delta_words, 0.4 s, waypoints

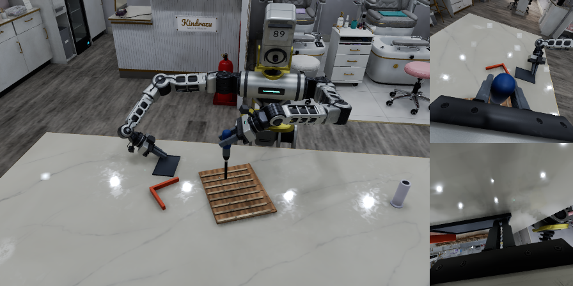R -238 922 1242, 77 64 1, -1 0 100, 6. L 30 661 982, -85 53 1, 1 0 100, 34. Base. Camera 940, 0 57 82, 100 0 0

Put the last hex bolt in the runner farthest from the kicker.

R right 4 up 20 near 3 tipnear 2 ccw 1 tipleft 1 close 6 L up 1 close 34 B500500500
